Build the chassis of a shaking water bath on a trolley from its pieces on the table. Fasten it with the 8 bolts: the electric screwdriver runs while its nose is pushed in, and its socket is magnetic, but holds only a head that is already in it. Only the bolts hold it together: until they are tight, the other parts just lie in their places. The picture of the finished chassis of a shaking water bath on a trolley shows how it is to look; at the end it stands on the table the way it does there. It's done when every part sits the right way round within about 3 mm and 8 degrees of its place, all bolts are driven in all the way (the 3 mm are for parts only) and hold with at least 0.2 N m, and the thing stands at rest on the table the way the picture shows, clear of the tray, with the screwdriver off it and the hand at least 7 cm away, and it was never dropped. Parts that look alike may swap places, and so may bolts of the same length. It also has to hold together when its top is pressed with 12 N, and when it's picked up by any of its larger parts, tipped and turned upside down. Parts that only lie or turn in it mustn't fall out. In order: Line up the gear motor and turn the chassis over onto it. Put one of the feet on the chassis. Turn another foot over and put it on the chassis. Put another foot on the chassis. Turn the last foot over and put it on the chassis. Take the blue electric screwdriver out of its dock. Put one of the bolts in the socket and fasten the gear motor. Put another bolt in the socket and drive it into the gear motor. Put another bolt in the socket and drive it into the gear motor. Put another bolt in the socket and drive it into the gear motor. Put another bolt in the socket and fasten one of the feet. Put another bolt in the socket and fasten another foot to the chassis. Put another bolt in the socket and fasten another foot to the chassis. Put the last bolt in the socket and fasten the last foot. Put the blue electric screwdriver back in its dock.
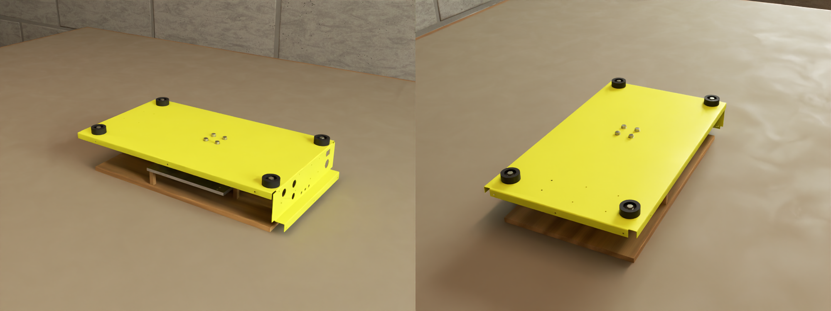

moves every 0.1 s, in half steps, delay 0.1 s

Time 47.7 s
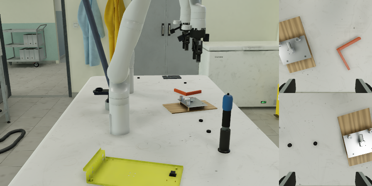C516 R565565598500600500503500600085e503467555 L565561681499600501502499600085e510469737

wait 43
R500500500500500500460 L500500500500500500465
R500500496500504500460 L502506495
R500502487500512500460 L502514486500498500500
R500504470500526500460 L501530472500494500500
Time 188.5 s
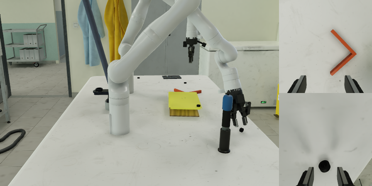C516 R608630554520591464595492530036e546495571 L584586727501600499472499404058e514471737

R497500504480464508500
R498500501487480505500
hold
hold
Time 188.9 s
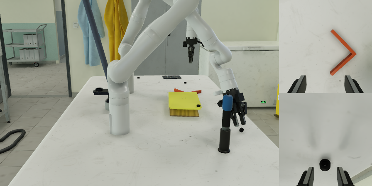C516 R608629554523588458588499547036e546495575 L584586727501600499472499404058e514471737

hold
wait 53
R500502500
R502508499
R501514497
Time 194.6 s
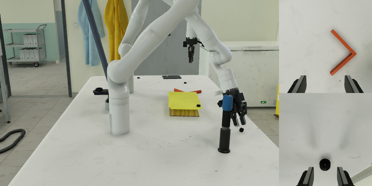C516 R608630554523588458588499547036e546496575 L584586727501600499472499404058e514471737

R500520496
R498520496
R497518499
R499512503
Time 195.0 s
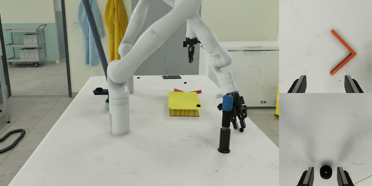C516 R608634553523588458588499547036e548498576 L584586727501600499472499404058e514471737

R499508503
R501504502
hold
R500502500500500500482
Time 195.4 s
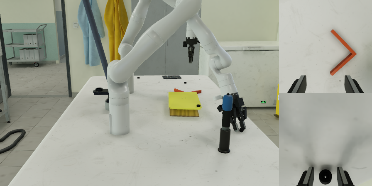C516 R608635554523588458588499547036e549499577 L584586727501600499472499404058e514471737

hold
hold
hold
R500502500500500500497
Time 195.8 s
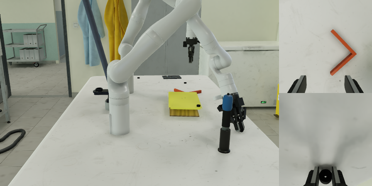C516 R608635554523588458588499547019e549499577 L584586727501600499472499404058e514471737

hold
R500500500
R500492500
R496482502502498504500
R490472507506498508500
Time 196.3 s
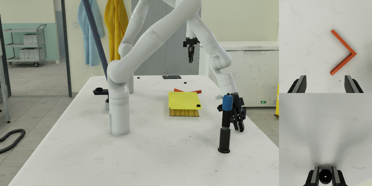C516 R608634554523588458588500547019e548497576 L584586727501600499472499404058e514471737

R476472515514498513500e488474438
R461476525520496521500
R451478532526494527500
R444478540530494532500
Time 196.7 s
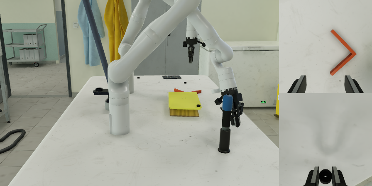C516 R601628558513594469586504550019e545492561 L584586727501600499472499404058e514471737

R438476546534494534500
R431476550537494537500
R429476550540492538500
R430482548539492536500
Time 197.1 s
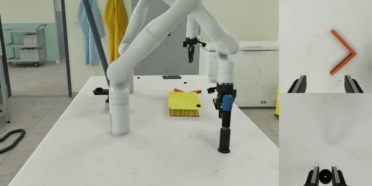C516 R588623568491599493582512557019e544492544 L584586727501600499472499404058e514471737

R433484549538494534500
R434486550541494535500
R430486552541492535500
R429488550540494533500
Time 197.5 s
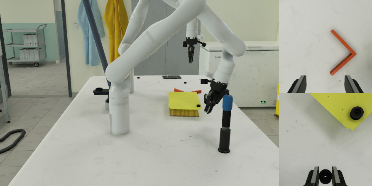C516 R573619579467592520575513565019e547500530 L584586727501600499472499404058e514471737

R429488550539494532500
R429490550542494532500
R427488554544494531500
R429490550542496528500
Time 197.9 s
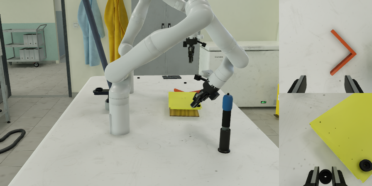C516 R558616590446573542569509572019e552513519 L584586727501600499472499404058e514471737

R436494545536498526500
R451498532529498521500
R467500524522498516500
R483500511511500508500
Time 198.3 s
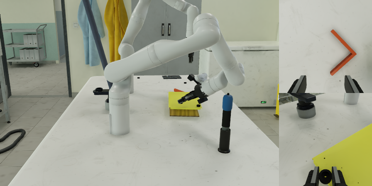C516 R546615599435551556566502575019e556526511 L584586727501600499472499404058e513471737

hold
hold
hold
hold
hold
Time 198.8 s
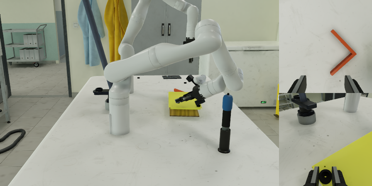C516 R545615599434548558566501575019e556527510 L584586727501600499472499404058e514471737

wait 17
R496502502
R491504505
R485508510
R480512517
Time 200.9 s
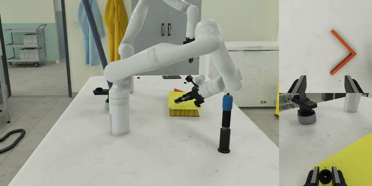C516 R543616601434548558566501575019e556528511 L584586727501600499472499404058e514471737

R477514521
R479514520
R486512512
R492512506
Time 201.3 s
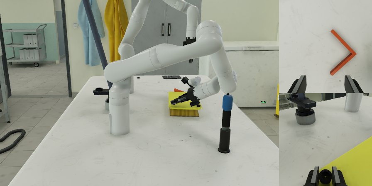C516 R539619605434548558566501575019e558529512 L584586727501600499472499404058e514471737

R498510501
R497506499
hold
hold
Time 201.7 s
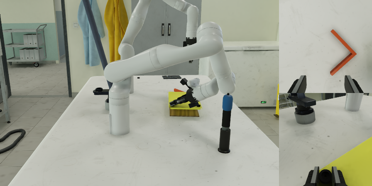C516 R538620605434548558566501575019e558530512 L584586727501600499472499404058e514471737

R500500500500500500514
R500500500500500500512
hold
hold
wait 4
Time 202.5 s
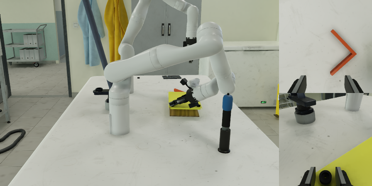C516 R538620605434548558566501575031e558530512 L584586727501600499472499404058e514471737

R502496499
R504488498
R511480492
R523474483
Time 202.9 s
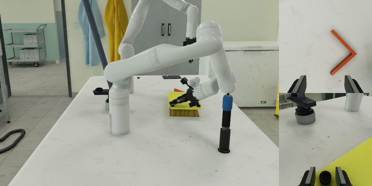C516 R539618604434548558566501575032e557528511 L584586727501600499472499404058e514471737

R531472477
R529478478
R518488484
R508494494
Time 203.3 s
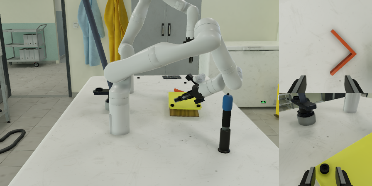C516 R545613599434548558567501575032e555526510 L584586727501600499472499404058e514471737

R502498499
hold
hold
hold
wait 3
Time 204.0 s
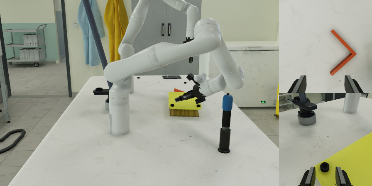C516 R545613599434548558566501575032e555526510 L584586727501600499472499404058e514471737

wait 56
R502498495498502501527 L499502503500500500476
R504492487492504502500 L498506510500502500500
R508486473481510503500 L499512523500506500500
R514478459471516506500 L501520536500508500500
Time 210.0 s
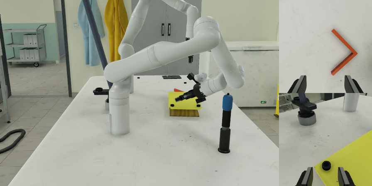C516 R546612596435551557569507572060e553522510 L583587729501600499470499405040e514471738

R521470441463522506500 L503528548500510500500
R525464431456526507500 L503536557500514500500
R526460428455528508500 L503540566500514500500
R526454430456530507500 L501540567500514500500
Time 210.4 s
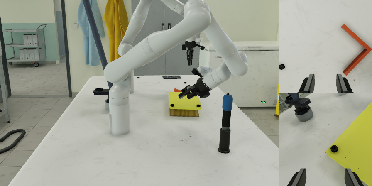C516 R551604582442564551580531551059e543505514 L584595741501600499461499408034e517473744

R529450431455534505500 L503538566500514500500
R530450428456536503500 L502540564500514500500
R526450428459536503500 L502542564500514500500
R524448429459538503500 L499544568500516500500e513524552
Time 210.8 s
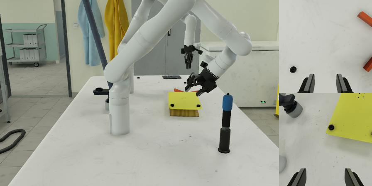C516 R556593567453577542588545516059e530489520 L585604755500600498452499412034e521477753

R523448432460540501500 L499544571502516499500
R521450433462540500500 L500544570501514497500
R521452433463542499500 L501542567500514500500
R525454435467544497500 L502540569500514500500
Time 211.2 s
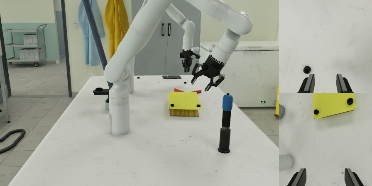C516 R561582553464588532586544475059e519479528 L585613770500600499442499419034e524483764

R526454432468544494500 L503540562500512500500
R524456424468546494500 L502538551500510500500
R525458419469548492500 L501532536502508499500
R529468417470550491500 L500522522502506499500
